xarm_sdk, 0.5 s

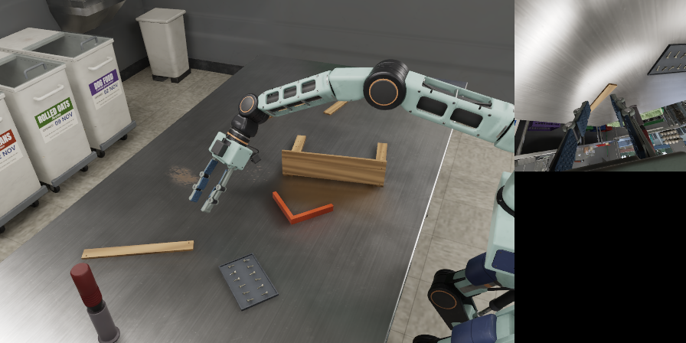R 793 214 95, 29 64 -71, -92 39 -2, 47. Base. Camera 194 940 859, 40 -70 -59, -89 -46 -6
arm.set_servo_cartesian([792.7, 213.7, 94.7, -178.3, 44.4, -111.9])
arm.set_gripper_position(290)
base.move(0.0, 0.0, 0.0)

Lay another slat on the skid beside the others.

arm.set_servo_cartesian([837.9, 292.1, 74.9, -178.8, 52.0, -132.8])
base.move(-0.1, 0.0, 0.0)
